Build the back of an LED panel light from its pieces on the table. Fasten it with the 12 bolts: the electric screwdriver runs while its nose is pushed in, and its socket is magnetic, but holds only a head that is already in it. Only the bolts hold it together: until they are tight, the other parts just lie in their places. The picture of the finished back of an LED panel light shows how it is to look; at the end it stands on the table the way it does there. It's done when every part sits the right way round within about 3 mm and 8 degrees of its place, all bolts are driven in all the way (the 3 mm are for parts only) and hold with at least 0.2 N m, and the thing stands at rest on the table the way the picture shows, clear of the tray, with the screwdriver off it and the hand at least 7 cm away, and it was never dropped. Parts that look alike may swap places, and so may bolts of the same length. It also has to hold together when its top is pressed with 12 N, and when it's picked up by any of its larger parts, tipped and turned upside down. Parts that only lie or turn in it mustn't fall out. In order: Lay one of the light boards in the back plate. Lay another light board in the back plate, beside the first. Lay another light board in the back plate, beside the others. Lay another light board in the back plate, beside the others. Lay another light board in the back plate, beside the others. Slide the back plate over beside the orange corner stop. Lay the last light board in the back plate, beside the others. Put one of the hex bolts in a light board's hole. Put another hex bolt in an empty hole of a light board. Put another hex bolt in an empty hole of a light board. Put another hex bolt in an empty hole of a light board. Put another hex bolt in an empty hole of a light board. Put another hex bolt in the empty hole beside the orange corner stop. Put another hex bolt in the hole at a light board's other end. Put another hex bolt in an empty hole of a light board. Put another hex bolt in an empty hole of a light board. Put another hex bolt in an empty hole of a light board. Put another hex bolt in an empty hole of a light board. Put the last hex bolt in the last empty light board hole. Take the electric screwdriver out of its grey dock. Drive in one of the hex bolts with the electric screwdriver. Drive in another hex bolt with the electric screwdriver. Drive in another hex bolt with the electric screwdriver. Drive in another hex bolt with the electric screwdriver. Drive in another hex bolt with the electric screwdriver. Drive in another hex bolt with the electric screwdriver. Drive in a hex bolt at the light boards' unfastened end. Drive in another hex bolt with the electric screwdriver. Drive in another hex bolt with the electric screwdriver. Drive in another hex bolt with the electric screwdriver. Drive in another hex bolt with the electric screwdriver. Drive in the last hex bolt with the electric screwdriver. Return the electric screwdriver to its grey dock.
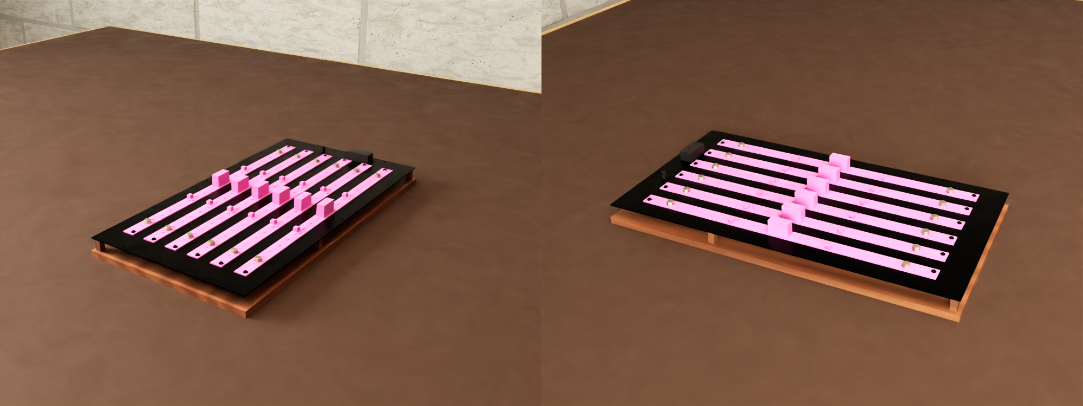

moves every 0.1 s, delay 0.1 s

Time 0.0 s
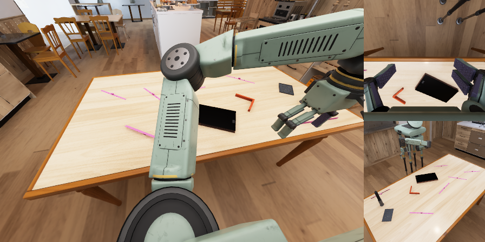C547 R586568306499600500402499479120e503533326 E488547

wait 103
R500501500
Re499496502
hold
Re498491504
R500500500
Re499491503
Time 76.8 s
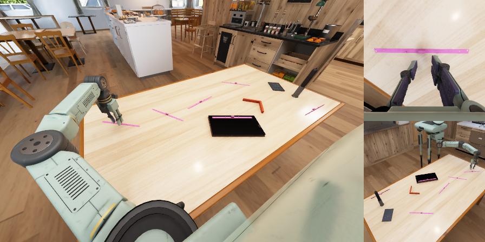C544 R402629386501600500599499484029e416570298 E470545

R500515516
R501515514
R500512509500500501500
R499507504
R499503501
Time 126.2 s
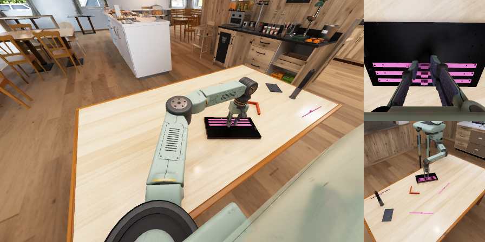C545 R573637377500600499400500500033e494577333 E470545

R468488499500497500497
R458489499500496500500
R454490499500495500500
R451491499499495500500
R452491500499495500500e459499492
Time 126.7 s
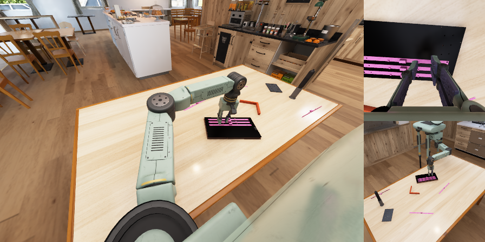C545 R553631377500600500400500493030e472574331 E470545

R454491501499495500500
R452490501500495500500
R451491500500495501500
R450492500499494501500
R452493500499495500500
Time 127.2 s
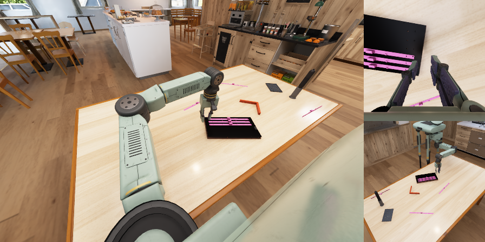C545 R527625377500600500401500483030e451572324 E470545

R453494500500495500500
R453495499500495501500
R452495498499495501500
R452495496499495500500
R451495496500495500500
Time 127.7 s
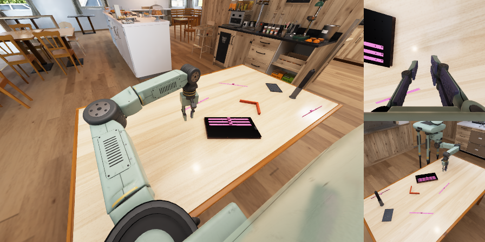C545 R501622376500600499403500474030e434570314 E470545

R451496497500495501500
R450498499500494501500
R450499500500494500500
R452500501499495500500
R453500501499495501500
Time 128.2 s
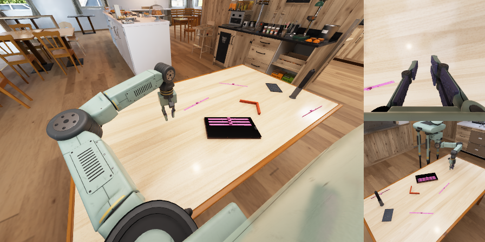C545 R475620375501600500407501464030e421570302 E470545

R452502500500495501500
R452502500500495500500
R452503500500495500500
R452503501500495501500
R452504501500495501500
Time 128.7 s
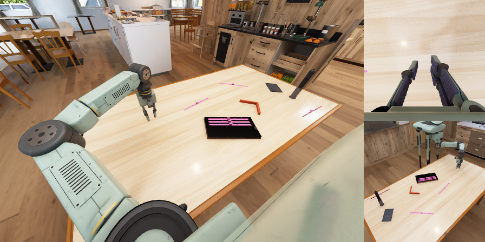C545 R449622375501600499410500456030e414571292 E470545

R452504501500495501500e492506488
R453504500500495500500
R453504500500495500500
R452505499500495501500
R452506499501494501500
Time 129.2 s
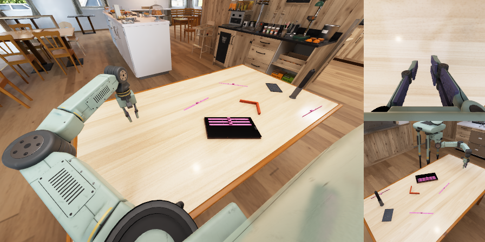C545 R423624376501600499415500447030e410574287 E470545

R452506501501494501500
R454506501500495501500
R455506500500496501500
R462506499500496501500
R473504499
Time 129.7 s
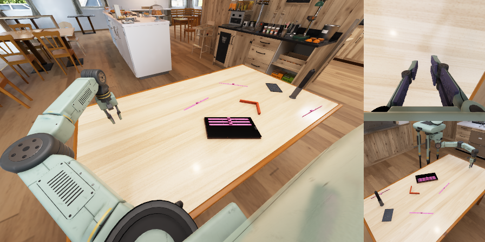C545 R397627375500600499420500440030e410575287 E470545

R485502499501498501500
R493501500
R498500500500500500500
R501500500
R501500500
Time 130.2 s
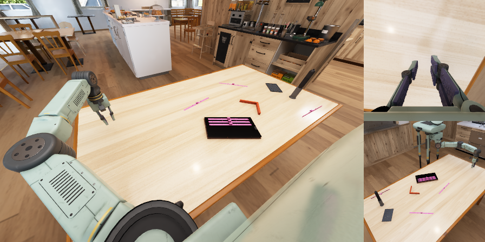C545 R391628375500600499422500438030e410575287 E470545

hold
hold
B500498500
B500495500
B500491500
B499488500
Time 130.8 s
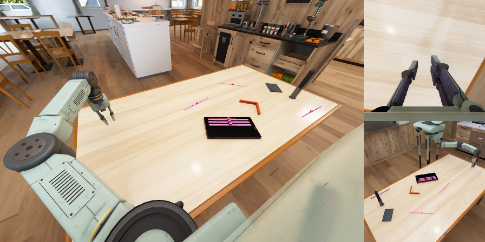C545 R392628376500600499422500438030e412575288 E470545

B499485500
B499483500
B499480500
B499477500
B499474500
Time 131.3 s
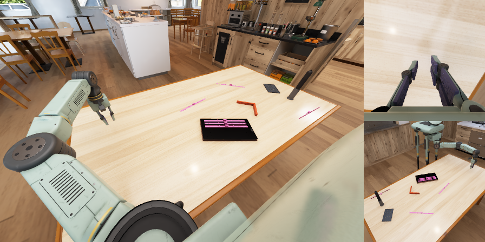C545 R396625375500600499422500437030e415572288 E470545

B499471501
B499469501
B499467500
B498464500
B498462500
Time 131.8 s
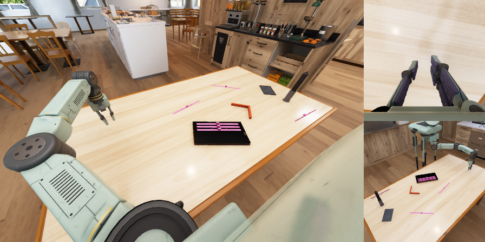C545 R397621381500600499422500438030e418569294 E470545

B498461500
B498460500
B498459501
B499456501
B499456500
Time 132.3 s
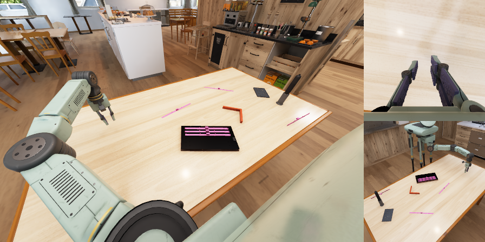C545 R399620381500600499422500438030e420568294 E470545

B498454500
B498455500
B498455501
B498454500
B498454500
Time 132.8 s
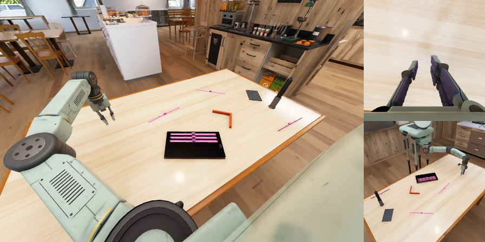C545 R399618380500600499423500437030e422565293 E470545

B498454500
B498455501
B498456501
B498457500
B498458500
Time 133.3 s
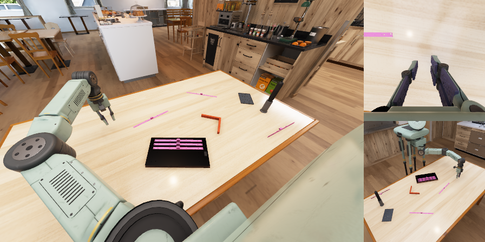C545 R398623379500600499421500438030e418570292 E470545

B498460500
B498460501
B499462500
B499464500
B499467500
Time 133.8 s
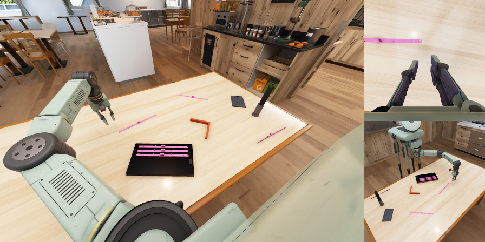C545 R399626380500600499422500438030e420574293 E470545

B498469501
B498472500
B499474500
B499477500
B499480500
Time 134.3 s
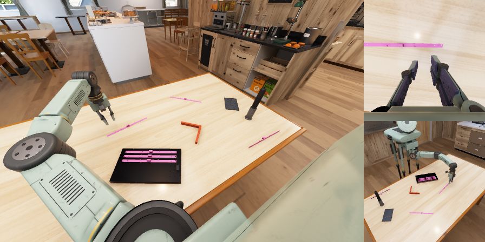C545 R399628375500600499422500437030e419575287 E470545

B499482500
B500485500
B500488500
B500491500
B499494500
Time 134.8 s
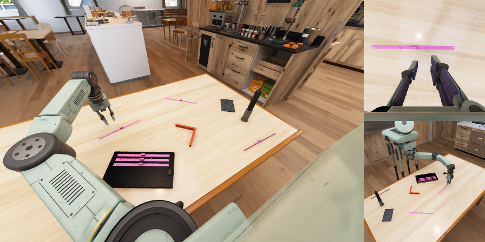C544 R394621377500600499422500437030e414569289 E470545

hold
hold
hold
hold
hold
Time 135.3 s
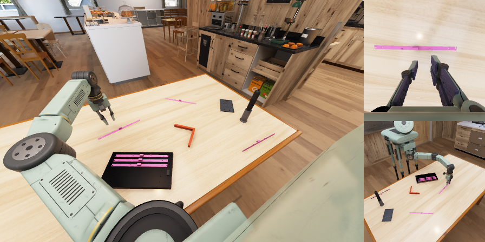C544 R393621377500600499422500437030e413569289 E470545

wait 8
R501501500
R502502500
R504505501
R508508503
R510510503
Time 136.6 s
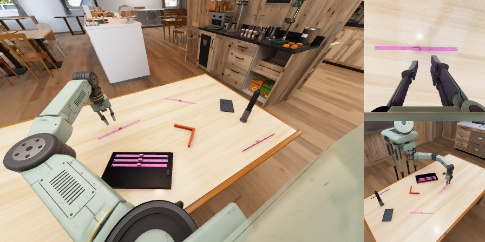C545 R398623373500600499422500437030e416570285 E470545

R510510503
R509509502500501500500
R507507502
R504504501
hold
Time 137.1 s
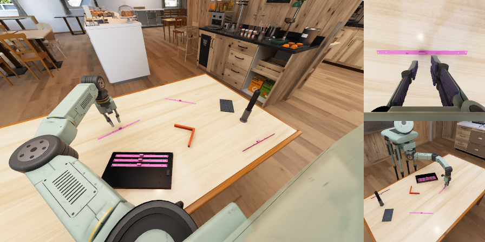C545 R403628375500600499421500438030e416572286 E470545

R500500500
hold
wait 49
R501501499500500500503
R502504498
R504508497500500500497
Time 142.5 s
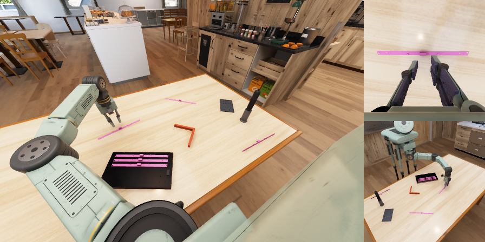C545 R404628375500600499421500438034e416573285 E470545

R507512494
R509514492
R508515493
R506513495500500500500
R503509497
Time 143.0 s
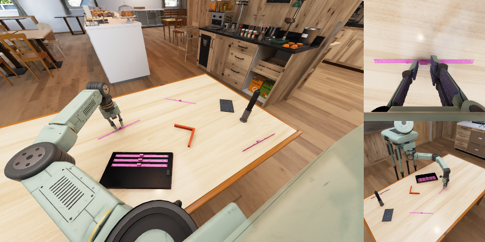C545 R407635372500600499421500438028e414576281 E470545

R501505499
hold
hold
R500500500500500500485
hold
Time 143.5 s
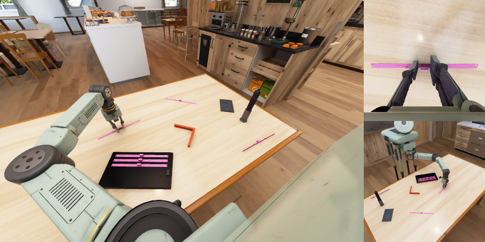C545 R408637371500600499422499438028e414577281 E470545

hold
hold
hold
hold
R500500500500500500494
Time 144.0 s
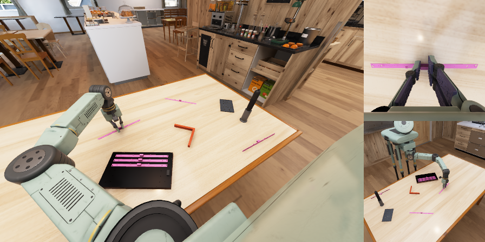C545 R408637371500600499422499438017e414577281 E470545

hold
hold
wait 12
R500498500
R500493499
R501486498
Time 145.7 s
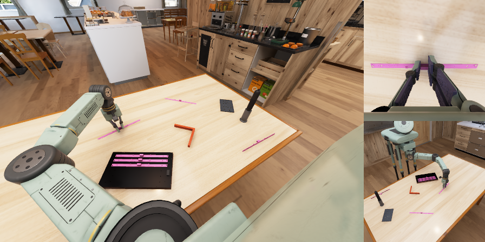C545 R408636371500600499422499438017e414576281 E470545

R503479496500501500500
R507477490500503500500
R512480482500505500500
R517484473500508500500
R522488465499510499500
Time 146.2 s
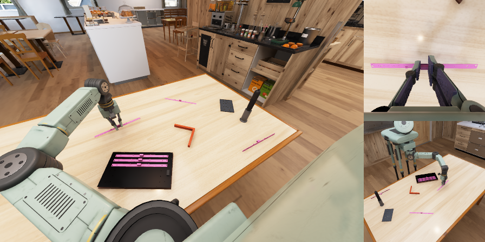C545 R413625363499600500417499444017e411571273 E470545

R526491461499511499500
R528493460499511499500
R528494460499512499500
R527495459499512499500
R527496457499512499500e495503468
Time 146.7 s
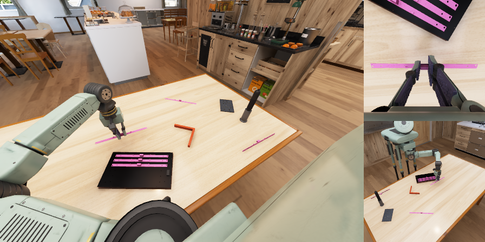C545 R427622342499600500407499463017e406569254 E470545

R527498459499511499500
R527500461499511499500
R527502460499512499500
R526502460499512499500
R528503458499511500500
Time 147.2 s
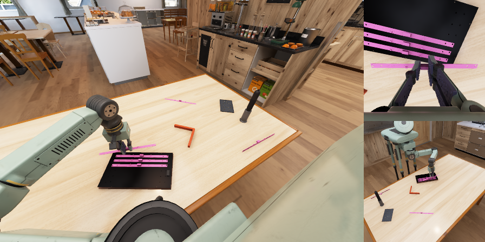C545 R442622320499600500401499484017e405571238 E470545

R527504460499511500500
R524507465499510499500
R518510473499508499500
R511514483499505499500
R505515491499503499500
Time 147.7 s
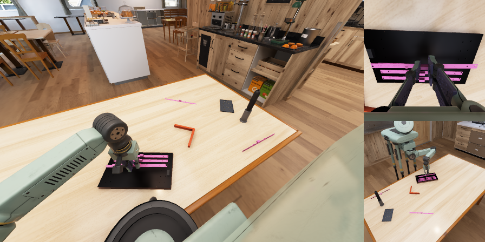C545 R453626304499600500400499499017e406574227 E470545

R501512497
R500508500
hold
hold
hold
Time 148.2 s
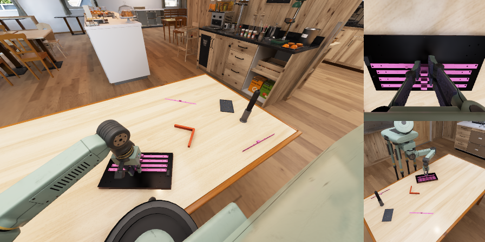C545 R453630303499600499400499500017e406576227 E470545

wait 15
R501500500501500500500
R501501500502500500500
R501502500
R501502500
R500503500
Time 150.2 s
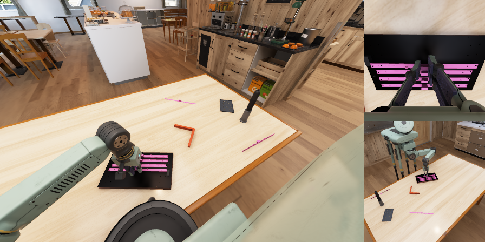C545 R453631303499600501400499500017e406577226 E470545

R500504500
hold
hold
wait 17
R500501500
R499501500
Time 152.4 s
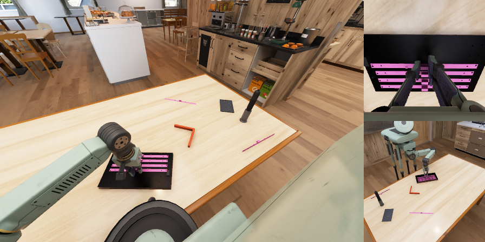C545 R453632303499600501400499500017e406578226 E470545

R499502500
R499502500
R500502500
hold
R500501499
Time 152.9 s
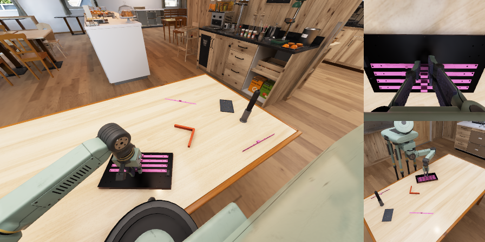C545 R453633303499600501400499500017e406578225 E470545

hold
R500501500500500500514
R500500500500500500511
hold
R500500500
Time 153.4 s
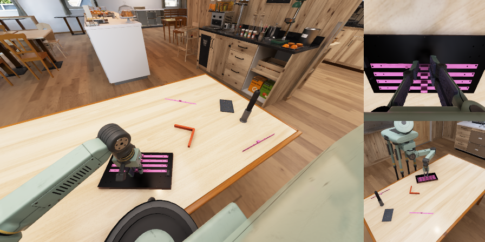C545 R453633303499600501400499500028e406578225 E470545

hold
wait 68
R500499500
R501497500
R503493500500500500505
R509488501
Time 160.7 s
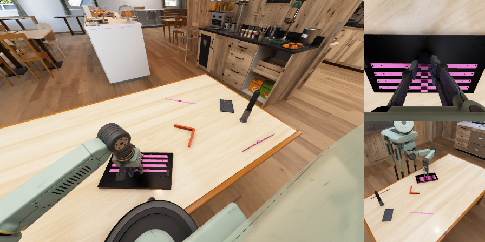C545 R453632303499600501400499500028e406577226 E470545

R517484503
R528482507500500500496
R538481510
R543480511
R546480511
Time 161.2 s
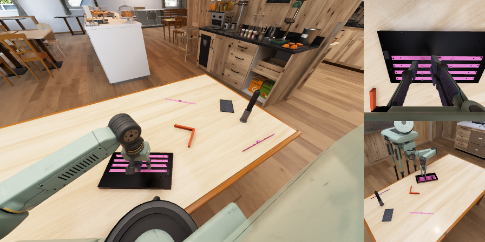C545 R467623306499600501400499500030e405569244 E470545

R548481511
R548483511499500499500
R548486512
R548488513
R547489512
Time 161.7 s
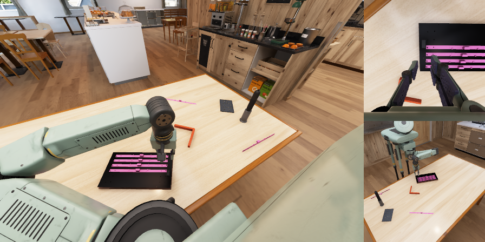C545 R493614313499600501400499500030e414557276 E470545

R548491510
R548495507
R550497505
R549498505
R550499505
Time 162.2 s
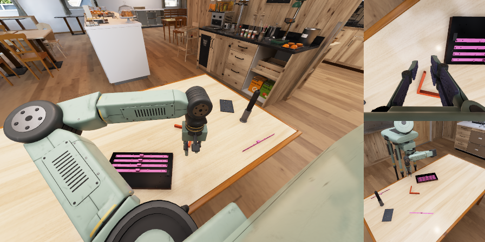C545 R519610317499600501400499500030e434548301 E470545

R549502505
R548505504
R548507505500500499500e545510532
R548508506e546518531
R545509505
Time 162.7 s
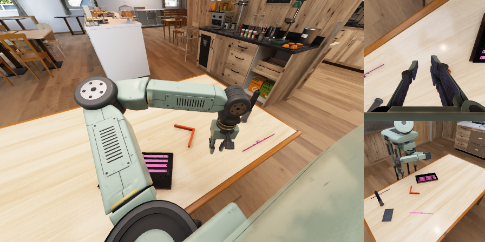C545 R544612319499600500400499500030e454547317 E470545

R541508503500500500500
R532506503
R520504503
R509502502
R502501501
